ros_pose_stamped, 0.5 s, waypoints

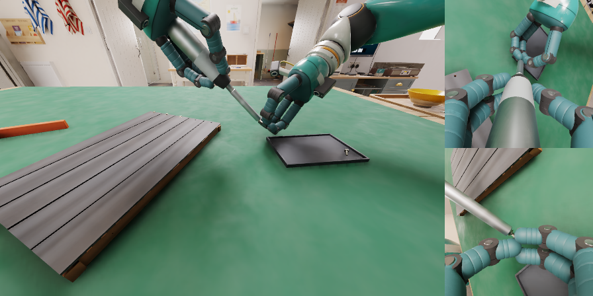R 446 -83 39, -35 67 -66, 58 -40 -71, 0, tips 0 -6 128, 12 4 129, -12 4 130. L 455 9 133, -2 -69 -72, -69 -52 51, 18, tips 0 20 145, 12 -16 146, -12 -15 145. Base. Camera 184 -1 159, 84 -1 -54, -1 -100 0
right_pose: {position: {x: 0.4459, y: -0.0827, z: 0.0394}, orientation: {x: -0.835, y: -0.361, z: 0.032, w: 0.413}}
right_gripper: {position: 0.0000}
right_thumb: {thumb_x: 0.0000, thumb_y: -0.0062, thumb_z: 0.1281}
right_index: {index_x: 0.0115, index_y: 0.0043, index_z: 0.1295}
right_middle: {middle_x: -0.0115, middle_y: 0.0035, middle_z: 0.1300}
left_pose: {position: {x: 0.4554, y: 0.0093, z: 0.1327}, orientation: {x: 0.861, y: -0.346, z: 0.130, w: 0.349}}
left_gripper: {position: 0.0182}
left_thumb: {thumb_x: 0.0000, thumb_y: 0.0197, thumb_z: 0.1446}
left_index: {index_x: 0.0115, index_y: -0.0162, index_z: 0.1465}
left_middle: {middle_x: -0.0115, middle_y: -0.0150, middle_z: 0.1455}
base: {forward: 0.0000, left: 0.0000, turn_left: 0.000}

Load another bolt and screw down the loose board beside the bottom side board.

right_pose: {position: {x: 0.4458, y: -0.0827, z: 0.0394}, orientation: {x: -0.835, y: -0.361, z: 0.031, w: 0.413}}
right_gripper: {position: 0.0095}
right_thumb: {thumb_x: 0.0000, thumb_y: -0.0136, thumb_z: 0.1286}
right_index: {index_x: 0.0115, index_y: 0.0125, index_z: 0.1300}
right_middle: {middle_x: -0.0115, middle_y: 0.0123, middle_z: 0.1300}
left_pose: {position: {x: 0.4553, y: 0.0095, z: 0.1334}, orientation: {x: 0.861, y: -0.346, z: 0.130, w: 0.348}}
left_gripper: {position: 0.0032}
left_thumb: {thumb_x: 0.0000, thumb_y: -0.0063, thumb_z: 0.1326}
left_index: {index_x: 0.0115, index_y: 0.0069, index_z: 0.1356}
left_middle: {middle_x: -0.0115, middle_y: 0.0077, middle_z: 0.1337}
base: {forward: 0.0000, left: 0.0001, turn_left: 0.000}
